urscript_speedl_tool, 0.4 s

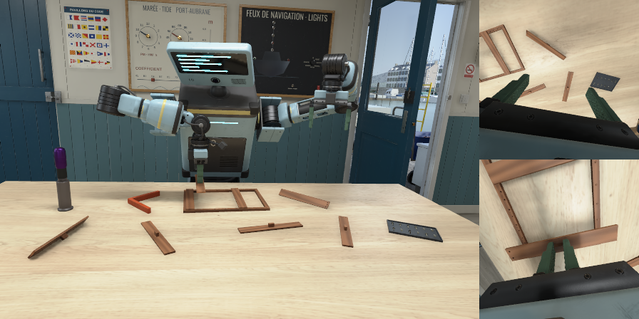R -135 345 1101, 0 100 0, 16 0 -99, 17. L 320 122 1082, 0 100 0, 94 -1 -33, 110. Base. Camera 1194, 1 23 97, 100 -4 0

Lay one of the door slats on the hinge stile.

speedl(in_tool([-0.001, -0.002, 0.035, 0.00, 0.00, 0.00]), a=5) # right
rq_move(255) # right
speedl(in_tool([0.000, 0.000, 0.000, 0.00, 0.00, 0.00]), a=5) # left
rq_move(0) # left
set_base([0.000, 0.000, 0.000])
